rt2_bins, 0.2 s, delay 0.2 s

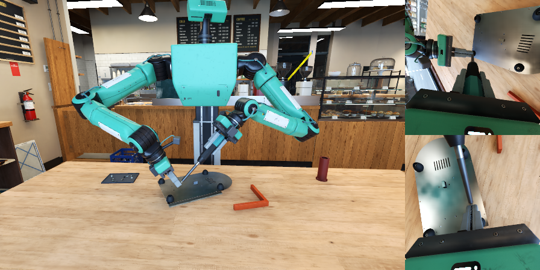R 501 -72 85, -21 48 -85, 91 41 0, 2. L 446 49 202, 29 -64 -71, -29 65 -70, 28. Base. Camera 1146 82 431, -97 -9 -24, -9 100 -1

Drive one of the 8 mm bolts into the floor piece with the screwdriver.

0 128 129 129 128 128 128 254 128 128 128 128 128 128 255 128 128 128
